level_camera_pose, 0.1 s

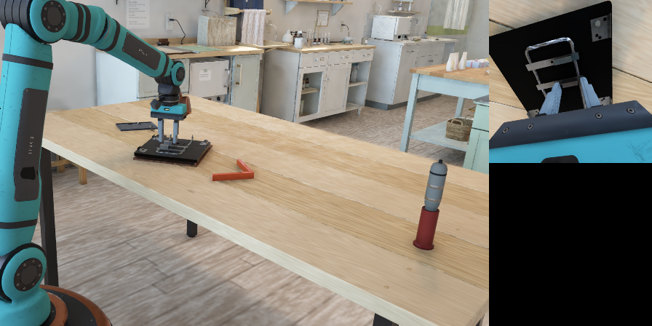R -226 486 1626, 0 100 0, -99 0 15, 38. Base. Camera 1297, 2 32 95, 100 -7 0
R444622656500600500401500515038 B500500500

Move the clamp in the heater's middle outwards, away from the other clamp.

R443623656500600500401500515036
